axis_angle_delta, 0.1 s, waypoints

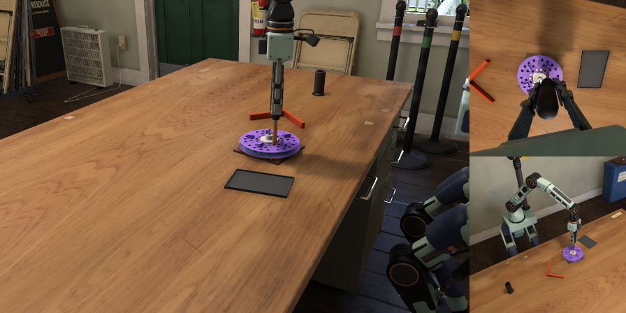R 521 286 145, 1 0 -100, -43 90 -1, 32. Base. Camera 110 1312 509, 42 -81 -42, -89 -46 1

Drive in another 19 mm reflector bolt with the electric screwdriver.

position: 0.0 0.0 -0.2; rotation: 0.37 -0.64 0.67 0.2; gripper: 0.0
base: 0.0 -0.1 0.0
